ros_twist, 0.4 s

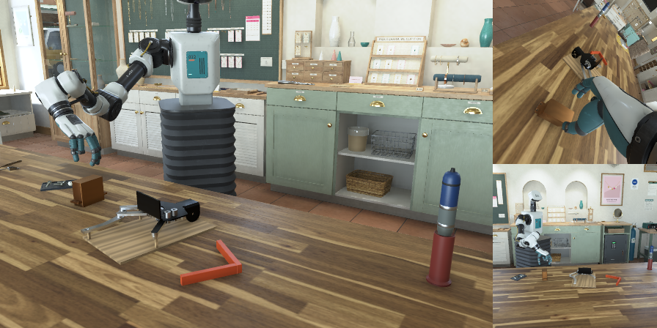R 579 -405 139, 0 0 -100, 69 73 0, 64, tips 15 7 124, 24 87 125, 6 87 125, -10 40 66, -21 39 59. Base. Camera 1915 -212 474, -94 21 -27, 22 98 0

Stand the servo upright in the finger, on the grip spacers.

twist: {linear: {x: -0.002, y: -0.002, z: -0.020}, angular: {x: 0.00, y: 0.00, z: 0.00}}
gripper: {position: 0.066}
thumb: {thumb_x: 0.000, thumb_y: 0.000, thumb_z: 0.000}
index: {index_x: 0.000, index_y: 0.000, index_z: 0.000}
middle: {middle_x: 0.000, middle_y: 0.000, middle_z: 0.000}
ring: {ring_x: 0.000, ring_y: 0.000, ring_z: 0.000}
little: {little_x: 0.000, little_y: 0.000, little_z: 0.000}
cmd_vel: {linear: {x: 0.000, y: 0.000}, angular: {z: 0.000}}
